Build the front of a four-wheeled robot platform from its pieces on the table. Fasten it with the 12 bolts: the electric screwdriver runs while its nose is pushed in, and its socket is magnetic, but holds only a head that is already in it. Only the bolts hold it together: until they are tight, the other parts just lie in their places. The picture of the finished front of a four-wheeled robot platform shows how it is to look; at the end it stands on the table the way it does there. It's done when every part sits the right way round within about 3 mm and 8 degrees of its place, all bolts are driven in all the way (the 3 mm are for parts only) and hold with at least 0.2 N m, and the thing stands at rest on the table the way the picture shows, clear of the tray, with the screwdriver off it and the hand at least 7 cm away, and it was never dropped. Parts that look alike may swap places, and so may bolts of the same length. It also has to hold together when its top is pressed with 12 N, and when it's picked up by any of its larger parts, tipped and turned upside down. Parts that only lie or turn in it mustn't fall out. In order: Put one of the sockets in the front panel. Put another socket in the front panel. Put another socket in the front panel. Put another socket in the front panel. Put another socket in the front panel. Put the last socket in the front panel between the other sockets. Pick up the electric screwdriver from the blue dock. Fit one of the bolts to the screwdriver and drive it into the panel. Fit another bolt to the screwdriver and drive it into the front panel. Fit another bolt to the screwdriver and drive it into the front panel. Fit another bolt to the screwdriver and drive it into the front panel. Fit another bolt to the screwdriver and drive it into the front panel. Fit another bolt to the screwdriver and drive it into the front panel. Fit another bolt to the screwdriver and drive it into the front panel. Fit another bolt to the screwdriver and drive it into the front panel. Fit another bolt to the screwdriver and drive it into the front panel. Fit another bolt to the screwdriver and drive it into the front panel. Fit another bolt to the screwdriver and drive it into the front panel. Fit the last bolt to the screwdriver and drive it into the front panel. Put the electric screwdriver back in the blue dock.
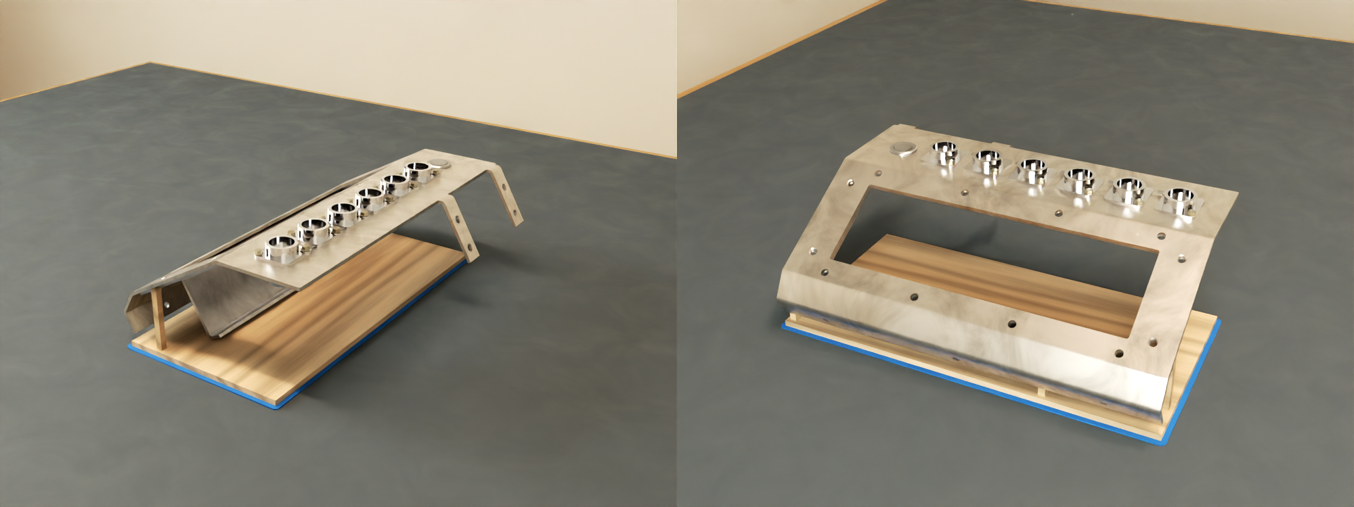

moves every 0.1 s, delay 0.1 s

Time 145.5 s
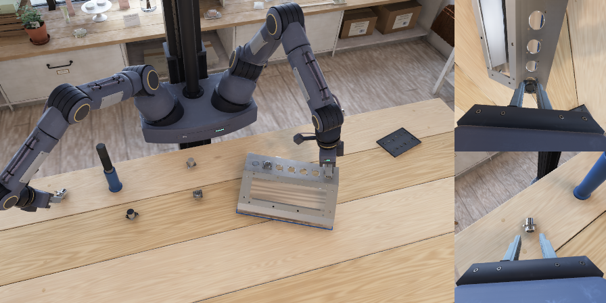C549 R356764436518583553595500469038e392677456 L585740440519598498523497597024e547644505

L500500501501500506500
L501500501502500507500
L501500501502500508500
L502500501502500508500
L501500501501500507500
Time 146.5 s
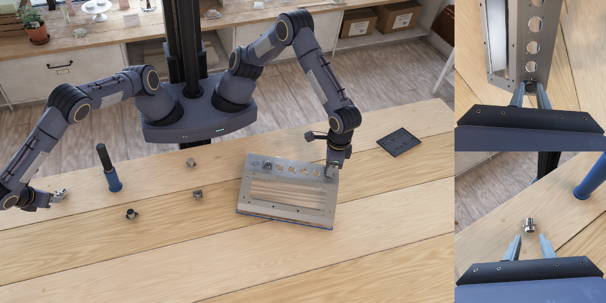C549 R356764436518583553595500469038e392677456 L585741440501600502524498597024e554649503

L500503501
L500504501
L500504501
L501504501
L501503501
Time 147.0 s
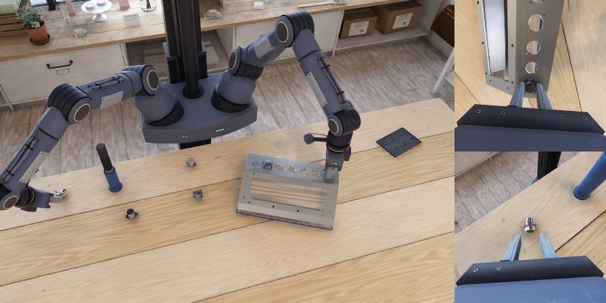C549 R356764436518583553595500469038e392677456 L585744440501600502524498597024e555649502

L500503501
L500503501
L500502501
L500501501
hold
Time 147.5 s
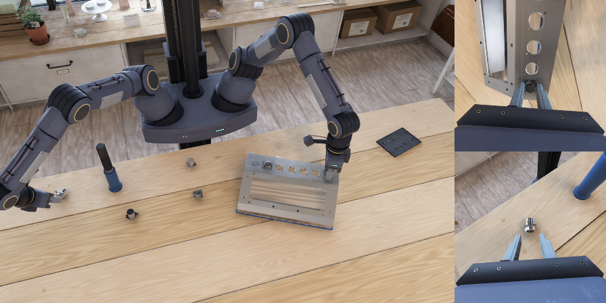C549 R356764436518583553595500469038e392677456 L585745440501600502524498597024e555650502

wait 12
L500501501500500500515
L500501501500500500504
hold
hold
hold
L501498501
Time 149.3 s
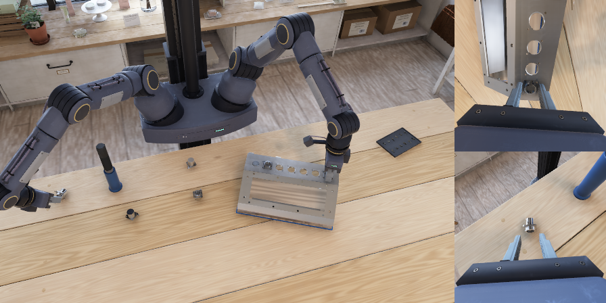C549 R356764436518583553595500469038e392677456 L585746440501600502524497597031e555650501

L500497501
hold
hold
hold
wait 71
R501501503 L500494501
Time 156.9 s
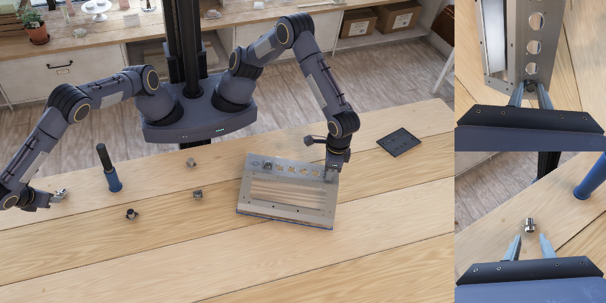C549 R356764436518583553595500469038e392677456 L585745440501600502524498597028e555650502

R502504504 L500486501
R502507506500500501500 L499477506500503500500
R503509507 L497470512500508500500
R503508507 L494467521500516500500
R502507506 L492467530499523501500
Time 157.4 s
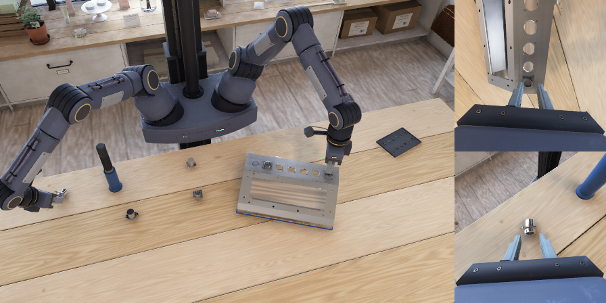C549 R357767438517583553595501469038e393677456 L585736443501600502529498596028e554646507

R501505505 L491468534499527501500
R501504504 L490470536500528501500
L490475533500525501500
R501500501500500500462 L491479529500521501500
L492483524500516501500
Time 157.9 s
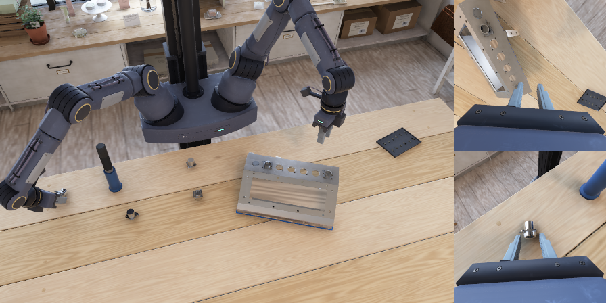C549 R358770440517583553595501469038e393677456 L580720460501600500569499572028e554636529

R500500501 L493485521500512500500
L495488516500508500500
L497492511500505500500
L499496506
L500498503
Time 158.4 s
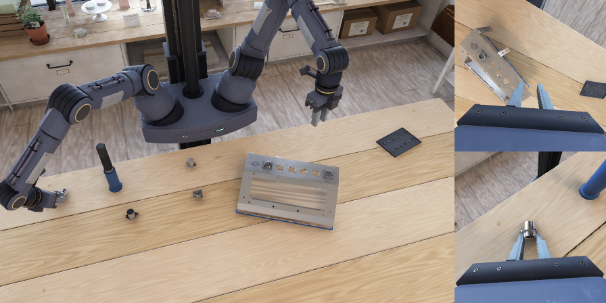C549 R358770440517583553595501468024e393678456 L577713469500600500583500556028e553633541

hold
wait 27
R500499501
R500493501 L500493501
R501484501 L501485501
R505473499499500501500 L510480501
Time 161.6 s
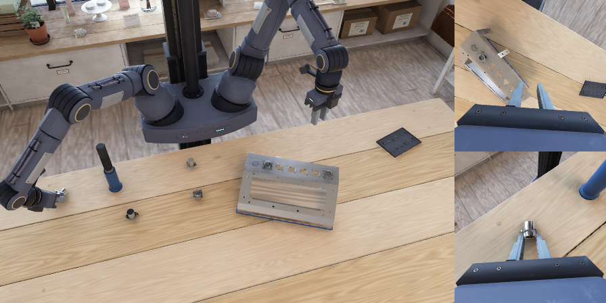C549 R358770440517583553595501469024e393677456 L576712470500600500583500556028e553633542

R509465496497500501500 L522479500
R519461491494499501500 L533487500
R528461486492499502500 L538498500
R536464480490500503500 L537506500
R539469477488500502500 L531508500
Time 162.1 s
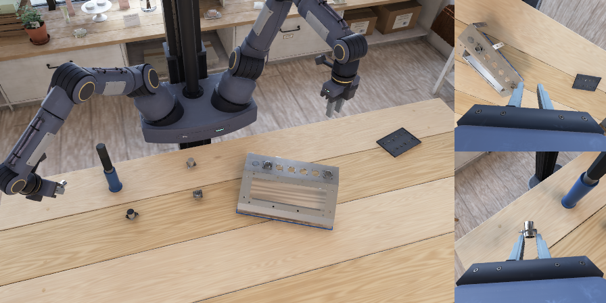C549 R365752436514588546595501469024e399662463 L589704469500600500583500556028e555634538

R540473476487500502500 L523506500
R541474476486500503500 L516505501
R543476477486500503500 L509503501
R544477480486500503500 L503501501
R545481483486499503500
